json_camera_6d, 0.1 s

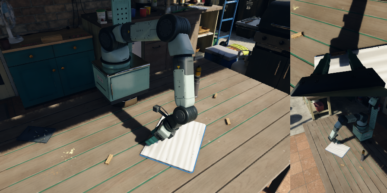R 30 186 929, -56 53 64, 41 -50 77, 57. Camera 697, 1 -84 -55
{"arm": {"position": [0.030, 0.186, 0.929], "rotation": [-0.725, -0.685, -0.063, 0.405, -0.499, 0.766], "gripper": 0.057}}

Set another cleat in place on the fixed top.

{"arm": {"position": [0.041, 0.167, 0.922], "rotation": [-0.739, -0.671, -0.060, 0.397, -0.506, 0.766], "gripper": 0.057}}
